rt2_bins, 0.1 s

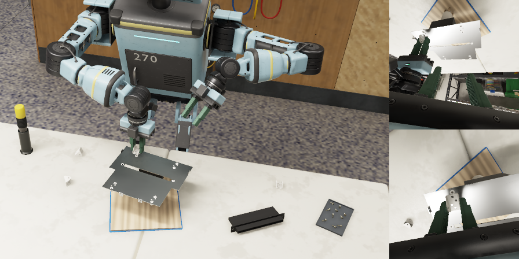R 471 10 158, -1 0 -100, 21 98 0, 22. L 448 187 305, 54 -45 -71, 64 77 0, 48. Base. Camera 1799 350 1291, -79 -9 -60, -16 98 7

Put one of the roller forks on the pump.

0 128 128 126 128 128 128 226 128 128 128 128 128 128 144 128 128 128
